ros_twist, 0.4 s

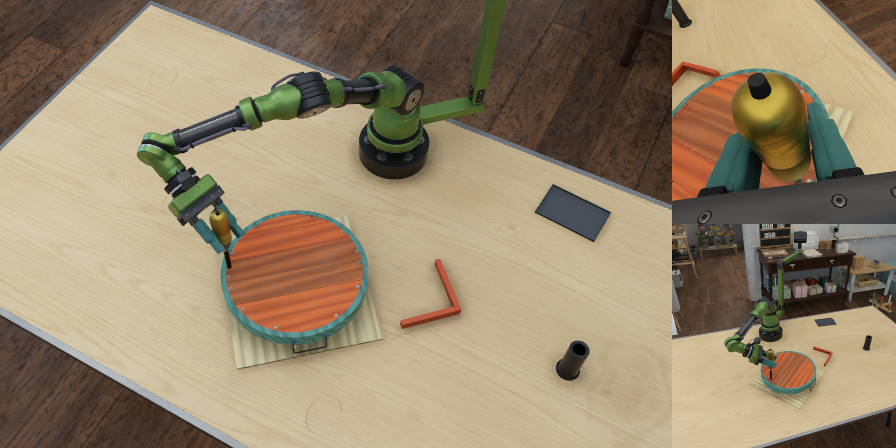R 284 -445 218, 75 43 -50, 50 -87 0, 40. Camera 1132 -463 1468, -54 15 -83, 28 96 -1

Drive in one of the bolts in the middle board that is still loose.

twist: {linear: {x: -0.089, y: 0.034, z: -0.014}, angular: {x: 0.00, y: 0.00, z: 0.00}}
gripper: {position: 0.000}
